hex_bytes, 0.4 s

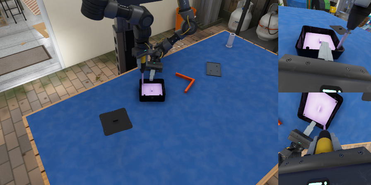R 6 701 947, 0 100 0, -77 0 -63, 36. L 60 814 958, -21 21 -96, -98 -1 22, 0. Base. Camera 873, -1 70 72, 100 2 0

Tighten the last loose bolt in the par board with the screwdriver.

84E7F7605800800800FF8800800800800800800FFF800800800
